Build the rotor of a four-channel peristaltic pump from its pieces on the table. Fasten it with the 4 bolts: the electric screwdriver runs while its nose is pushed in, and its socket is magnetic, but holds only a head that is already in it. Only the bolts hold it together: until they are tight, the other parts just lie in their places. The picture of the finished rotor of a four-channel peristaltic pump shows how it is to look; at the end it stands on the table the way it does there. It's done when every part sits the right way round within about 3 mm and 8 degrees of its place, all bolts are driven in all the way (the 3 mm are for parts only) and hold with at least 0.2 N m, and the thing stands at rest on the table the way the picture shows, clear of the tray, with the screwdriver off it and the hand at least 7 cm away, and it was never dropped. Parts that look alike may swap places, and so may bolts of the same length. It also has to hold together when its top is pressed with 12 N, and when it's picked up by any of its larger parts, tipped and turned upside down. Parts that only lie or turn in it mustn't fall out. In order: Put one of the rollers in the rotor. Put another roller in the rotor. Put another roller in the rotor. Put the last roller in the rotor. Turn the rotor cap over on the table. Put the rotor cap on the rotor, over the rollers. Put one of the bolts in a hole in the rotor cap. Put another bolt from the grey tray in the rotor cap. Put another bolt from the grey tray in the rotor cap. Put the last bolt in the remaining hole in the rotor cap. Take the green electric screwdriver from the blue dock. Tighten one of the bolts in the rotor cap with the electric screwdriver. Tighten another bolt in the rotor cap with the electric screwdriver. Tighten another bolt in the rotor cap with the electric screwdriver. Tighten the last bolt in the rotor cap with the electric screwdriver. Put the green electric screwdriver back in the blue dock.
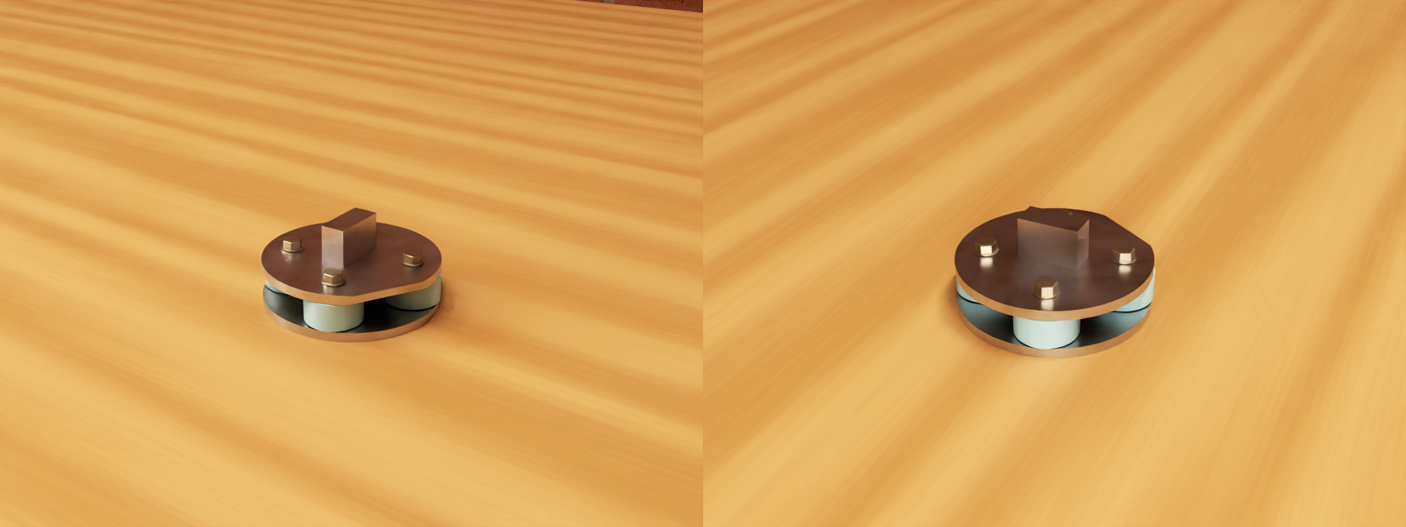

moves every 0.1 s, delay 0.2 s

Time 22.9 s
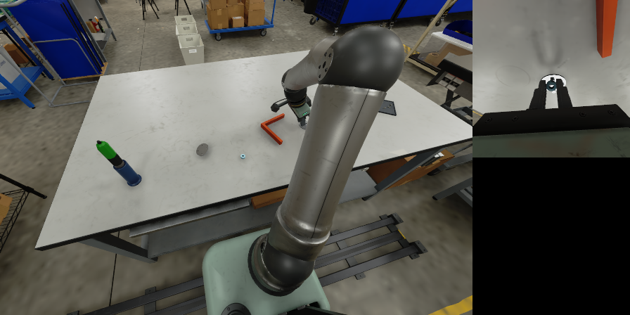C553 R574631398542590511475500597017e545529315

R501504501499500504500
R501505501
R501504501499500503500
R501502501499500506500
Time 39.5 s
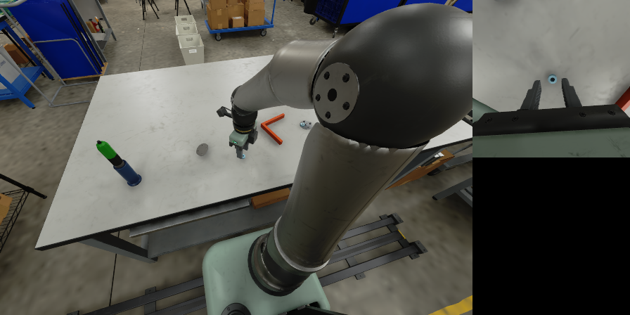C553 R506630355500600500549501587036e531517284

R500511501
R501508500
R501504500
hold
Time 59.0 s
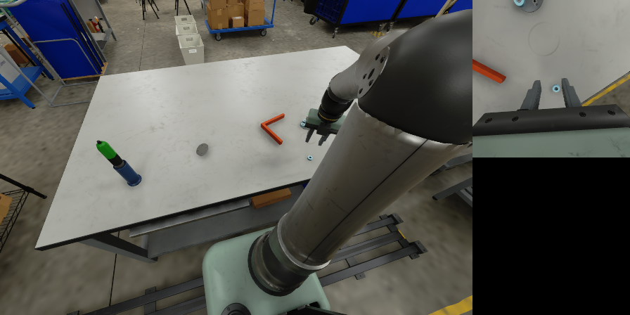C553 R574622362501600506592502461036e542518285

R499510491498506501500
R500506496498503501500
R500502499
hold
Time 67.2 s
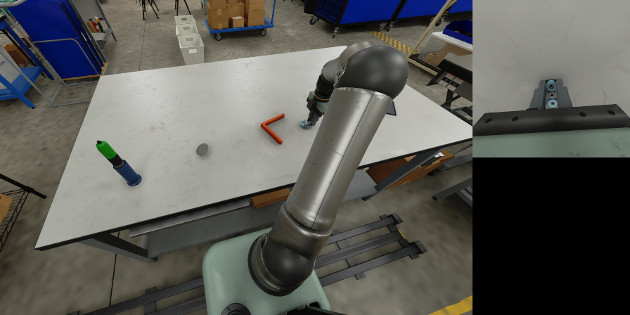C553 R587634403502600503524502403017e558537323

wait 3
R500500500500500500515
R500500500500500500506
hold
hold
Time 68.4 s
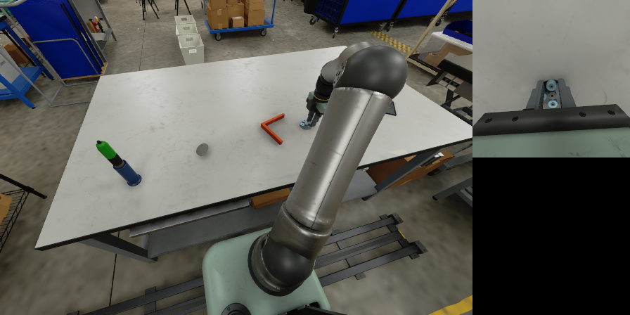C553 R587634403502600503524502403023e558537323

R500497500
R500493500
R502489499500501500500
R504486498500502500513
R510483495500505500500
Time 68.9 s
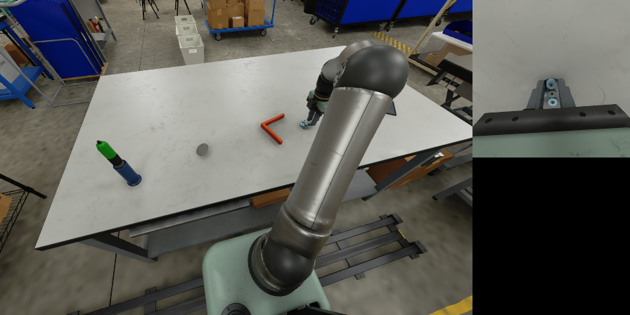C553 R587632403502600503524502403023e558537323

R517481493500508500500
R525482490500511501500
R532484486500514501500
R537488483499516501500
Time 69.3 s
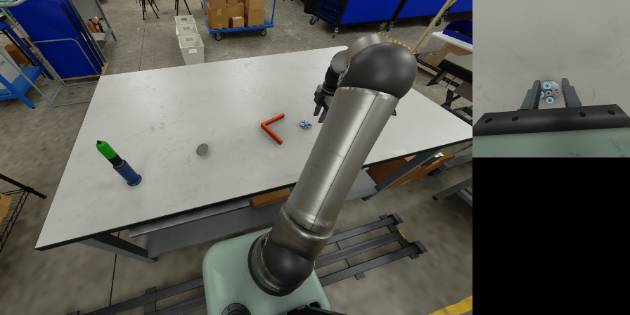C553 R593625401502600503514503401036e558535320

R540492482500518500500
R543497481500518500500
R544501479500518501500
R542505481500517501500
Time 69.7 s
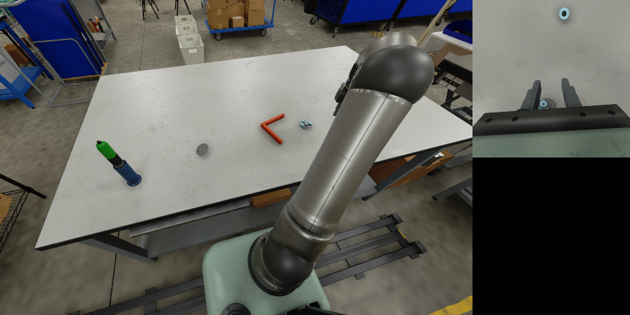C553 R610620393501600502489503401036e562535318

R538507483500516500500
R531510487500514500500
R525512490500512500500
R516512493500510500500
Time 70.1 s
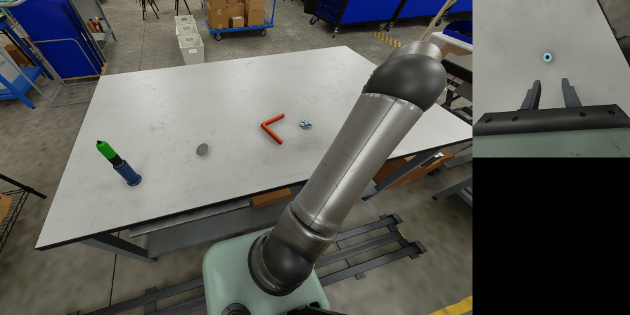C553 R628622385501600502464502407036e569538318

R509512496500507500500
R504508498500504500500
hold
hold
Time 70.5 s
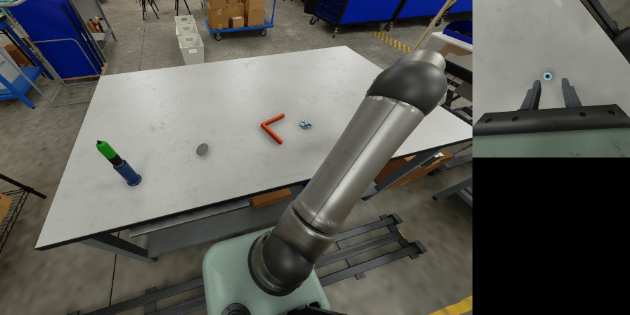C553 R634627382500600502452502412036e573541319

hold
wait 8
R500501500500500500492
R502504501
R504509502
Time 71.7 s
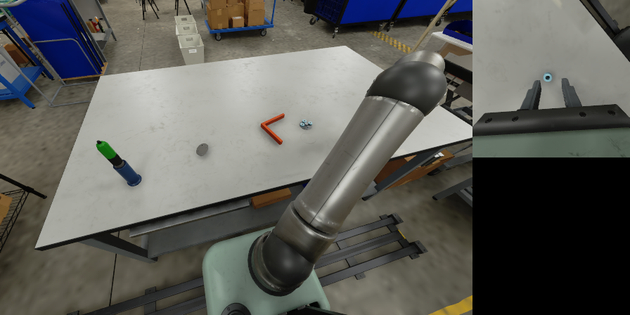C553 R634628382501600502452502413036e573541319

R505512502
R504513502e507505501
R503512501
R501509500
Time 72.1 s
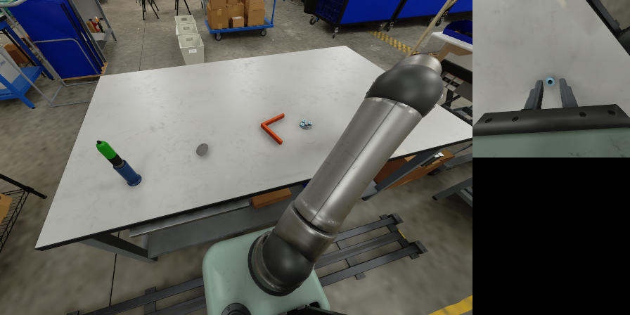C553 R636632383501600502452502413028e574543320

R500506500
hold
hold
R500500500500500500472
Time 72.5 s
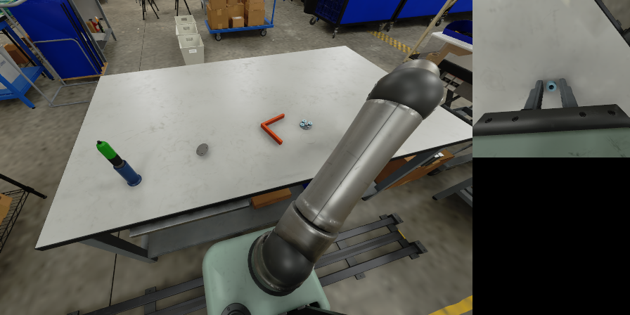C553 R636635383501600502452502413028e576545321

hold
hold
hold
hold
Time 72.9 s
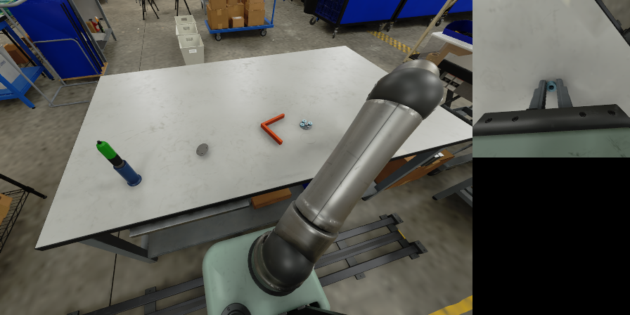C553 R636635383501600502452502413017e576545321

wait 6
R498496501500501500500
R494488502501503501500
R489480503502506503500
R482476504503509505500
R474476506504512506500
R465477508505515507500
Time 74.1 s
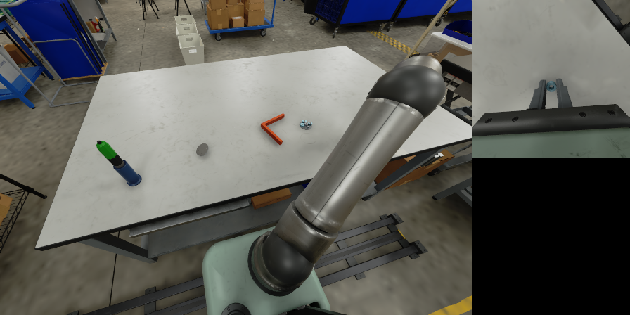C553 R634631384499600504447502415017e575543320

R458482510506517507500
R454489511507518507500
R452495512508518507500
R453500511509518507500
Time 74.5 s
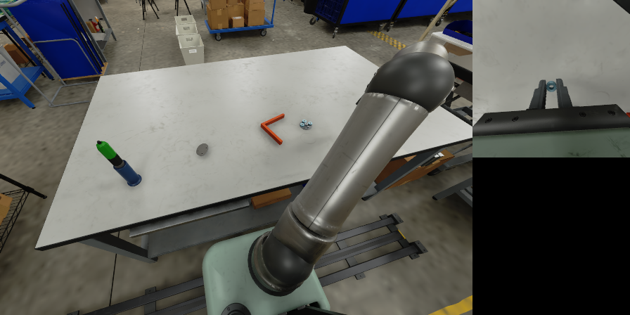C553 R619621387491599512430502429017e567535315

R454505511509518506500
R457512511508518505500
R462516509508516504500
R471518507508514503500
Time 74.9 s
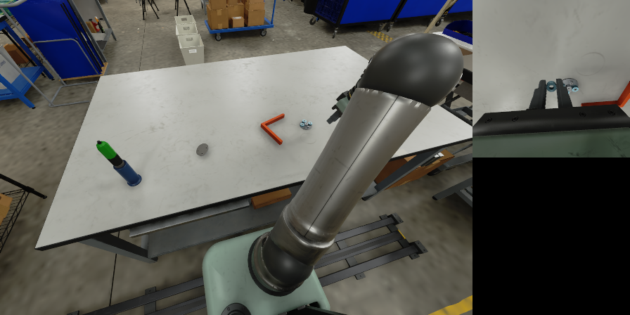C553 R598621392487595528413502452017e557528308

R481517505506511502500
R489515503504507501500
R494509501503505501500
R498504500
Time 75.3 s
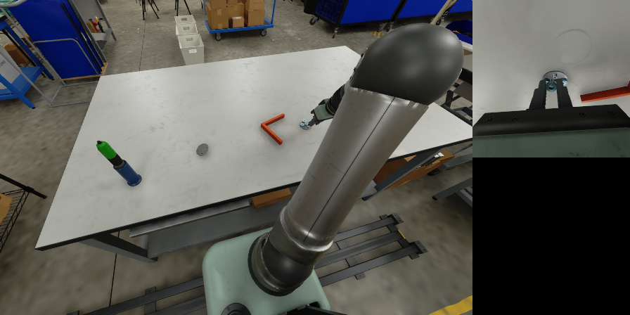C553 R585629395490591541404502472017e552525305

R500501500
hold
hold
hold
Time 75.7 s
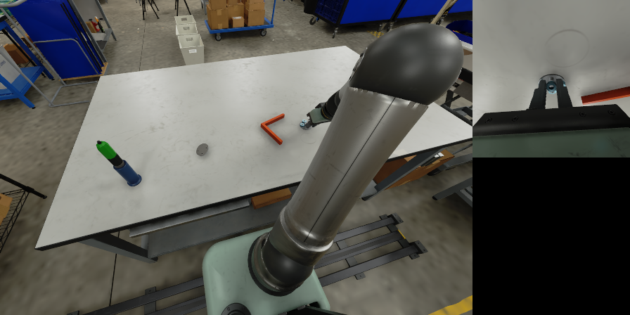C553 R583631395491589544403502476017e552525305

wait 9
R500502499498501499500
R500503499497502499500
R499503499498502500500
R500503499498502500500
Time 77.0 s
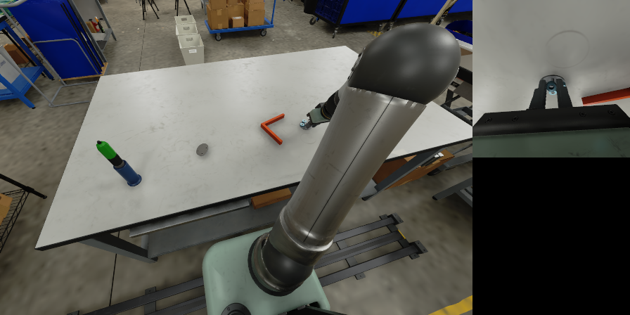C553 R583632395492590542403502477017e552525306

R500503500496501499500
R500502502494500498500
R500501502491500498500
R500500502489500497500
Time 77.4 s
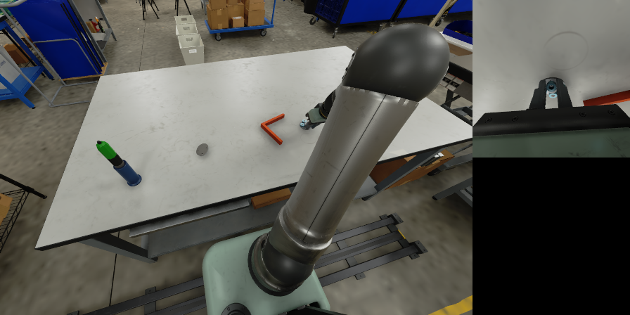C553 R583633395493592538402502479017e551526307

R500500502486500497500e496508516
R500500501485500497500
R500501500484500496500
R499501500485500496500
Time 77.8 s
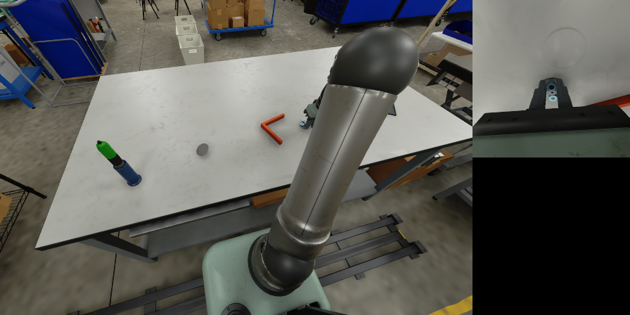C553 R583633395497598521402501478017e548528314

R500502501488500497500
R500503501492500498500
R500505500496500499500
R500504500
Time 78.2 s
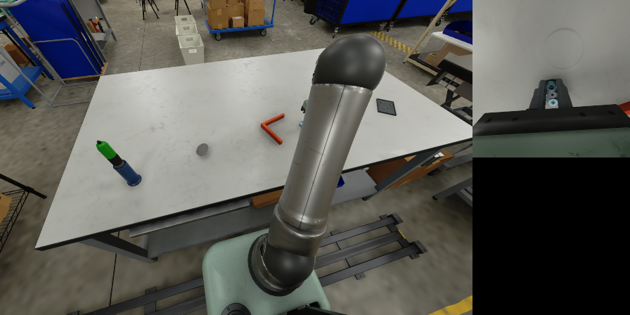C553 R583633395502600501402502478017e546533322

hold
hold
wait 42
R499501500500500500514
R499501500500500500506
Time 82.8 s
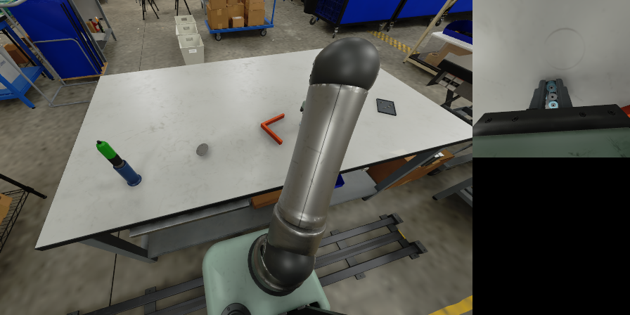C553 R583635395502600499402502478017e546535324

R500500500
hold
R500498500
R500495499
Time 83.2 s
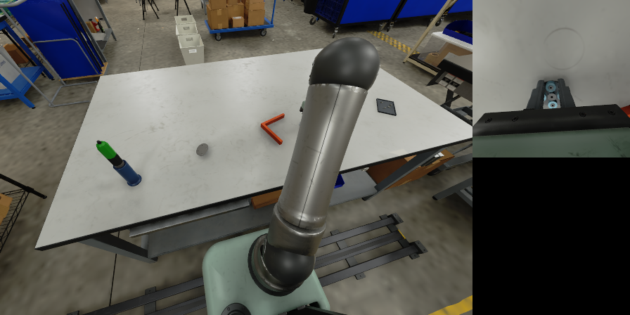C553 R583635395502600499403502478023e546535324

R499490499500499500500
R497485500500498500500
R492481499500496500523
R486477496500493500500
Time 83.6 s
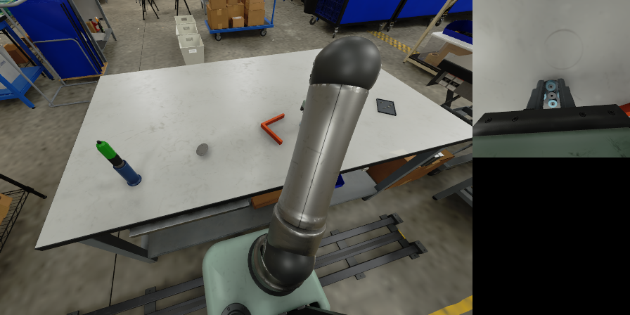C553 R583632395502600499403502477023e546534323

R479475494500489500500
R473476491500485500500
R466480489500483500500
R460485488500482501500
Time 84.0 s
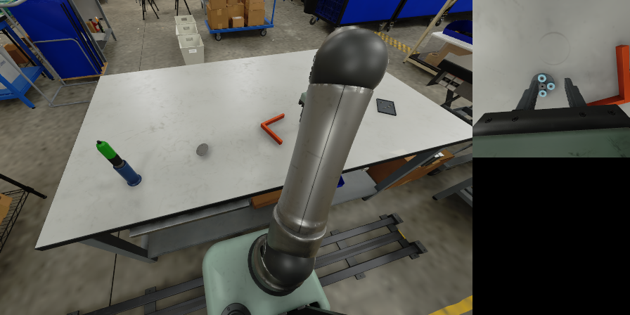C553 R577623393503600499406502467046e542530318

R456491489500482501500
R454496488500482500500
R452498486500481500500
R453498485500481500500
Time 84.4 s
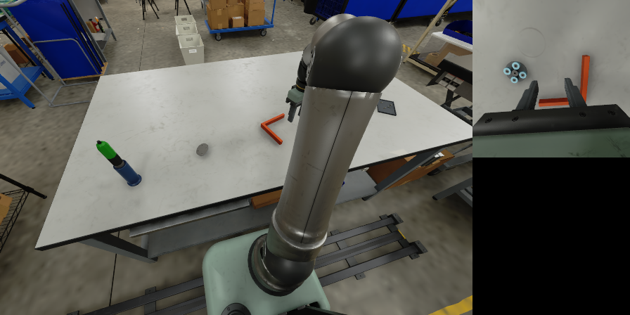C553 R560616389502600500418502443046e537524308

R453499485500481501500
R452499486500481501500
R452500487500481500500
R451501486500481500500
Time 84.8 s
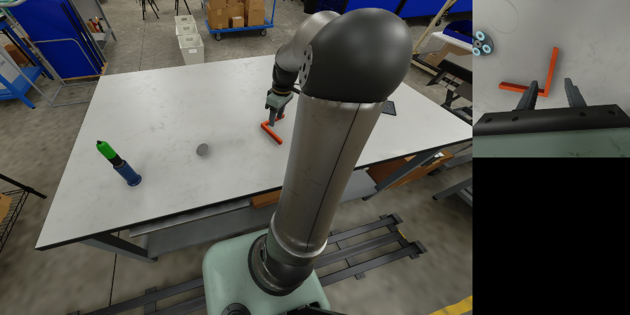C553 R539615383502600502438503421046e532521299

R451502486499482501500
R453501485499482501500
R454500485500481501500
R454500486500481501500
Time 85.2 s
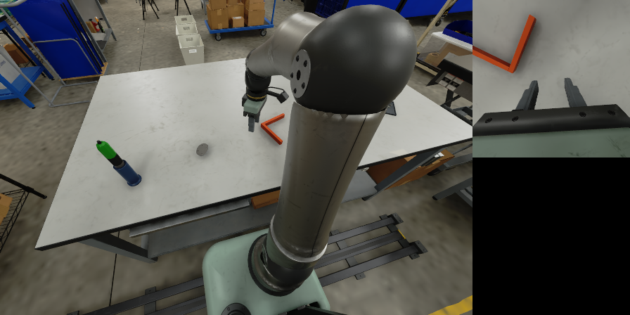C553 R517616377502600502463502407046e528519295

R453501487500481501500
R452501487500481501500
R453502487500482500500
R455505487500482500500
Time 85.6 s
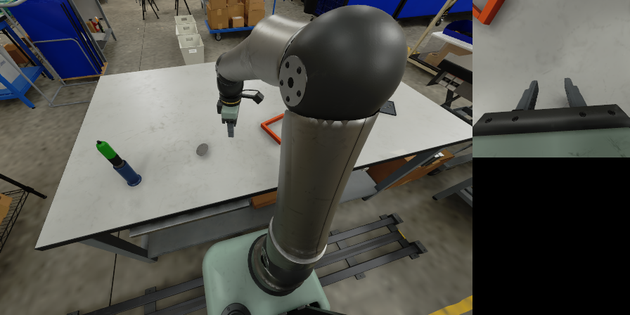C553 R496616371500600502492502400046e525519293

R461507487500482501500e494503508
R469507490500483501500
R478508494500486501500
R485508495500488501500
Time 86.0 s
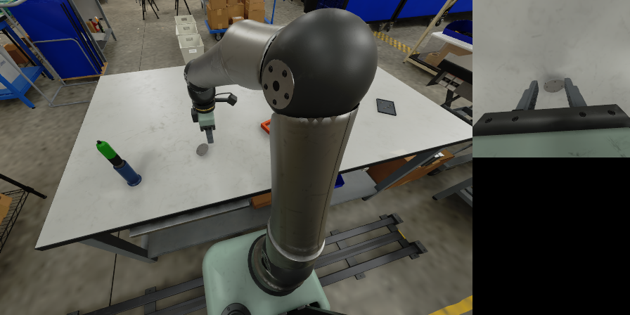C553 R477618365500600502520502402046e521520295

R493507498500491500500
R497504499
hold
R500499500
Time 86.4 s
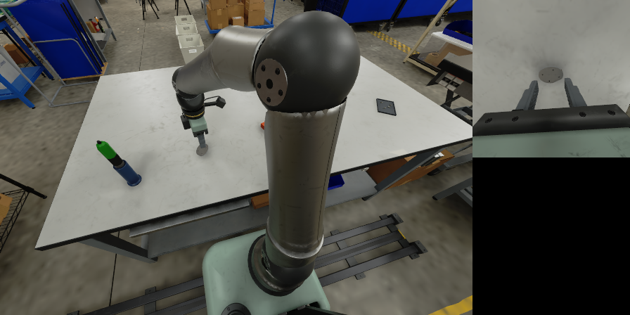C553 R469621363499600502538502407046e519521298

hold
hold
hold
hold
hold
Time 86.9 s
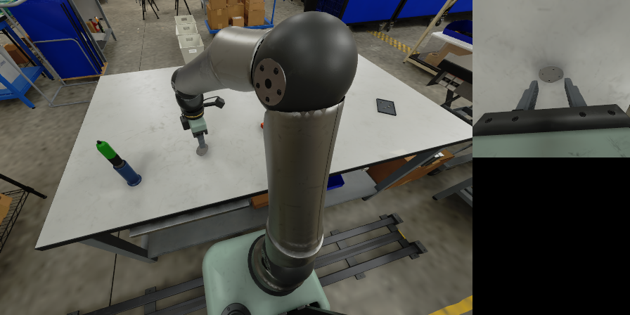C553 R469621363499600502538503408046e519521298

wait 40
R500501500499500502500
R500503500496500508500
R501506500493500515528
R502508501491499521500
R502509501490499524500
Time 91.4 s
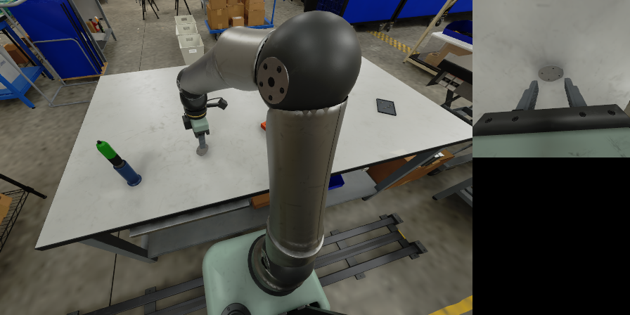C553 R469622363491600498538502408046e520521298

R502510502490500525500
R502511501490500523500
R500512500491499520500
R497513499493499516492
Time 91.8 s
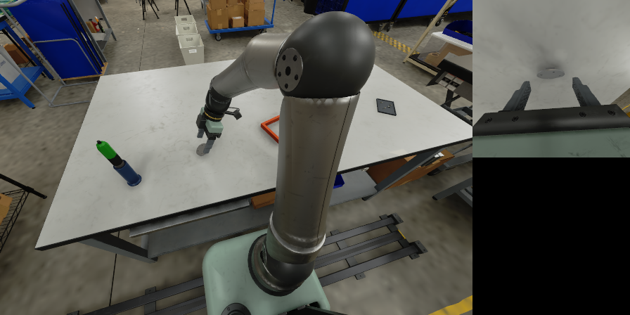C553 R469627364457589484538502408074e527522304

R496513499496500511500
R497511498498501506500
R498508498
R498505499499500501500
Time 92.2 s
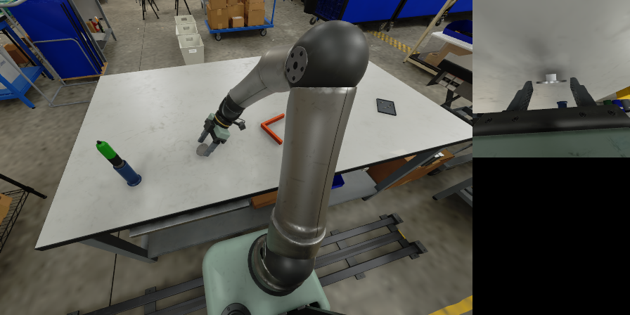C553 R468632363440577476539502408066e532527314

hold
R500501500500500500487
hold
R500500500500500500496
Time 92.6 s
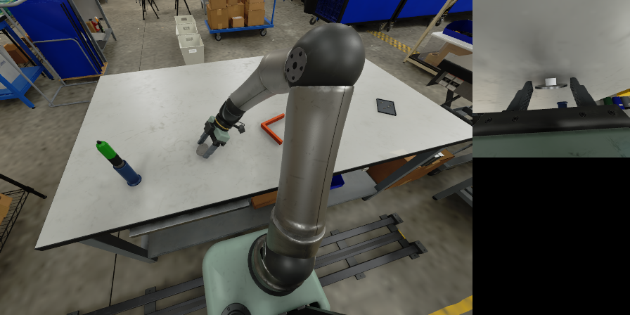C553 R467634363439575476538501408061e533528316

hold
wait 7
R500498500501500499500
R500494501502500496500
R501492501504500490500
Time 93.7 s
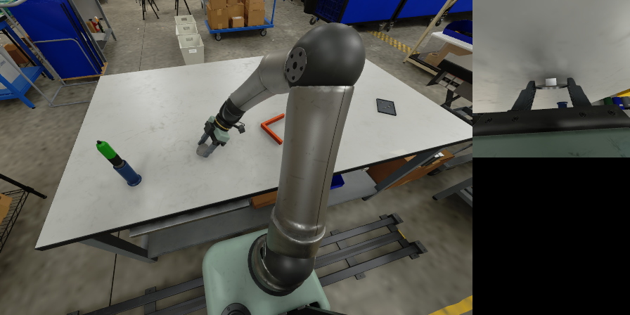C553 R467634363439575476538501408055e533528316

R502492501507500482500
R503492501510499475500
R503493502512499472500
R503495501513500471500
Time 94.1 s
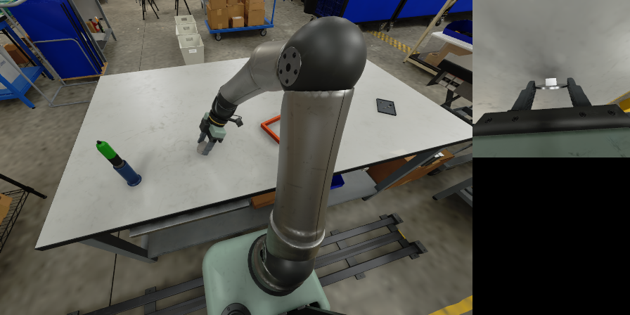C553 R468631363455588482539501408055e529525310

R503497501514500470500
R502499502514500469500
R502500501513500470500
R502501501513500470500
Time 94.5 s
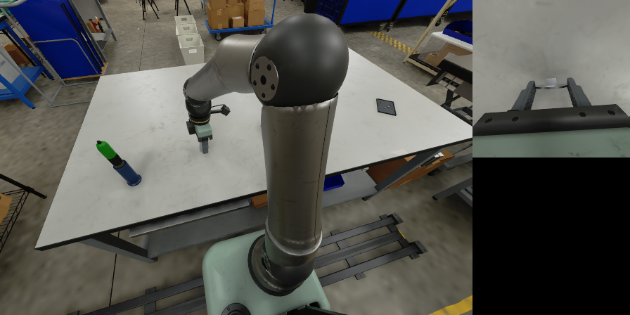C553 R470628364497600501540502408055e519522301

R502501500513500470500
R501501501513500471500
R501502501512500474500e467516511
R499503501509500481500
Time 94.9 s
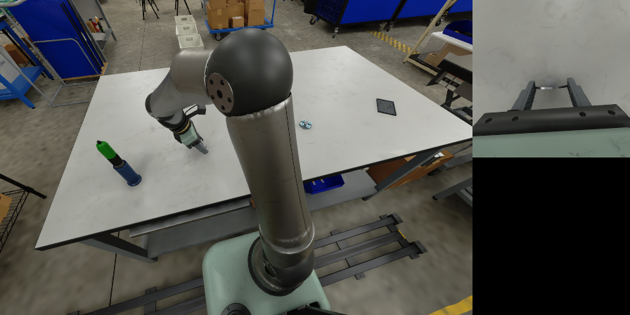C553 R471628364540590519540502408055e506525302

R498504500504500489500
R496505498
R494506497500500499500
R493506496500500501500
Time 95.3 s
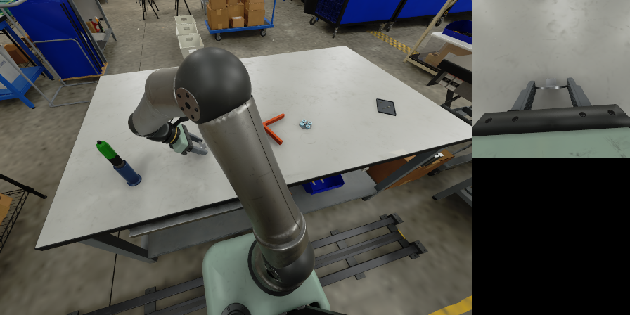C553 R471629364560575528541502409055e495531305

R494506496498500503500
R495506497496500509500
R495506498493500516500
R496506498490500522500
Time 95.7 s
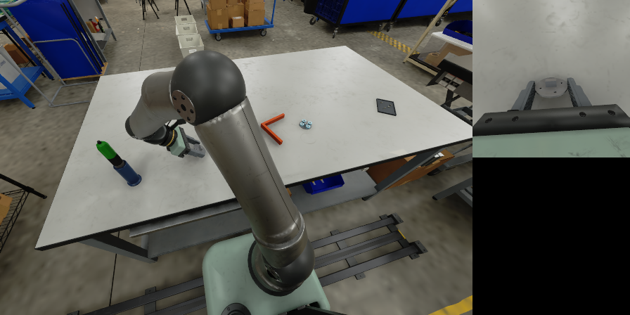C553 R468631363557578527541502409056e493532306

R497505498489500525500
R498504498489500525500
R498504499489500524500
R499503500491500521500
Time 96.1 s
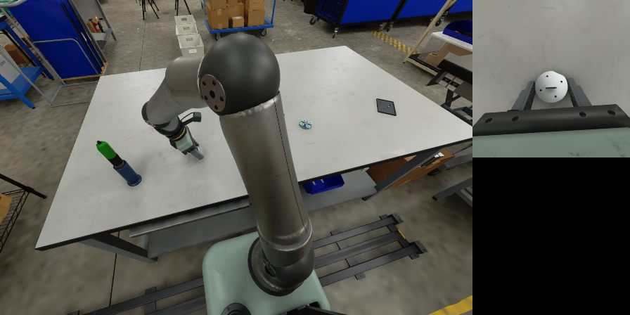C553 R466634362529595515540502408056e503527305

R499502500493500517500
R499502500496500512500
hold
R500500500499500501500
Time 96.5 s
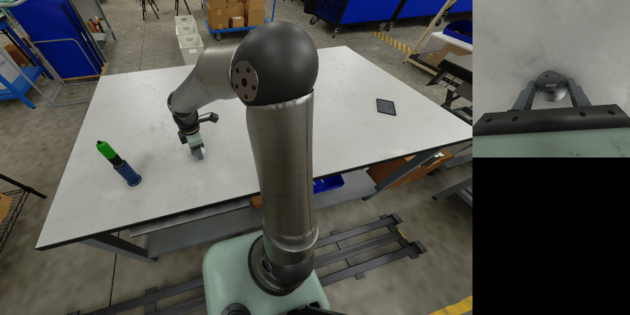C553 R465636362501600503540502408056e513525305

hold
R500500500
hold
R500500500500500500514
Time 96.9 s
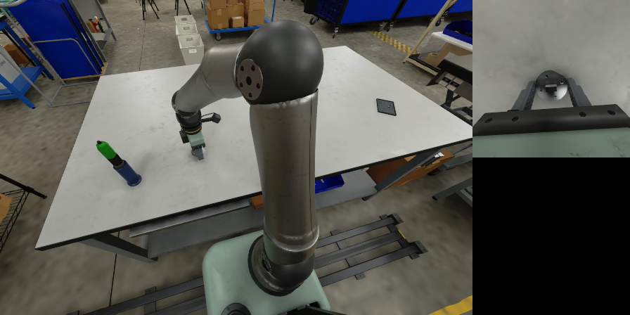C553 R465636362498600502540502408055e515524305

R500500500500500500508
hold
R501497500
R501494500
R500495500500493500500
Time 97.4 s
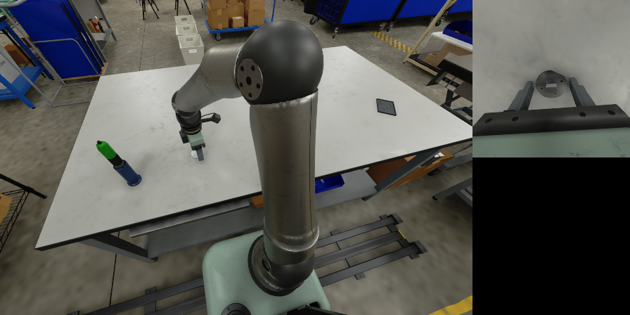C553 R465636362498600502540502408063e515524305

R500498500500484500500
R500499500500476500500
R500498499500470500500
R500498500500468500500
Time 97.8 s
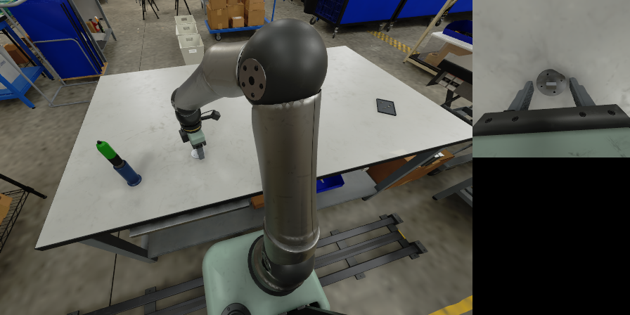C553 R465634362498600502550503413063e516524304

R500498500500468500500
R499499500500467500500e507502506
R500499500500467500500
R501498501500468500500
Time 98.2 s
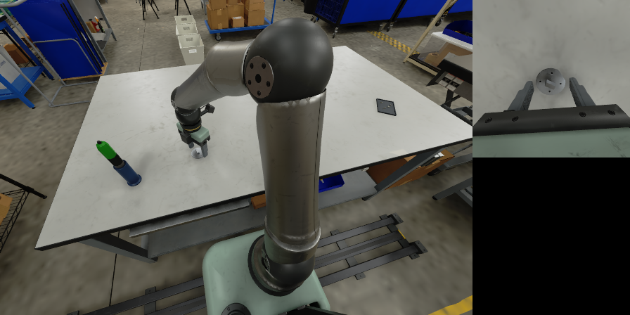C553 R464633362498600501584503446063e517524305

R500497500500468500500
R500498500500467500500
R500498500500468500500
R500498500500472499500
